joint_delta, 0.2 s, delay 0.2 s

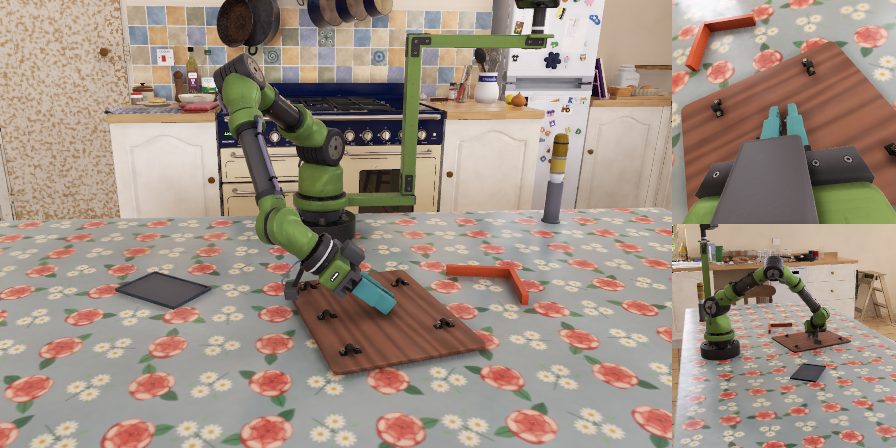R joints 41 55 39 100 15 55 -138, 440 78 31, 5 79 -61, 100 -6 0, 13. Camera 1259 -83 433, -95 9 -31, 9 100 1

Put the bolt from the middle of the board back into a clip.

R499508499498500496499500
